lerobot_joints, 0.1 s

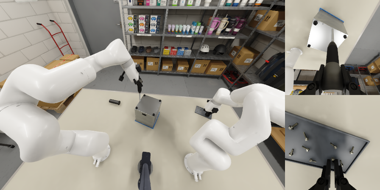R joints -45 24 18 122 -14 44 -11, 469 -552 790, -14 2 -99, -11 -99 0, 8. L joints 1 -21 18 115 30 75 111, 422 87 1154, 6 -42 -91, 99 14 1, 34. Camera -81 9 1568, 68 8 -73, 11 -99 0
{"right_j1.pos": -44.8, "right_j2.pos": 23.7, "right_j3.pos": 17.8, "right_j4.pos": 121.7, "right_j5.pos": -14.3, "right_j6.pos": 44.1, "right_j7.pos": -10.6, "right_grip.pos": 9, "left_j1.pos": 0.8, "left_j2.pos": -20.8, "left_j3.pos": 17.8, "left_j4.pos": 115.1, "left_j5.pos": 29.7, "left_j6.pos": 74.7, "left_j7.pos": 110.7, "left_grip.pos": 38}

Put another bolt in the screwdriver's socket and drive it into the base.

{"right_j1.pos": -44.8, "right_j2.pos": 23.9, "right_j3.pos": 17.7, "right_j4.pos": 121.7, "right_j5.pos": -14.4, "right_j6.pos": 43.9, "right_j7.pos": -10.6, "right_grip.pos": 5, "left_j1.pos": 0.8, "left_j2.pos": -21.0, "left_j3.pos": 17.8, "left_j4.pos": 115.5, "left_j5.pos": 29.8, "left_j6.pos": 74.5, "left_j7.pos": 110.5, "left_grip.pos": 22}
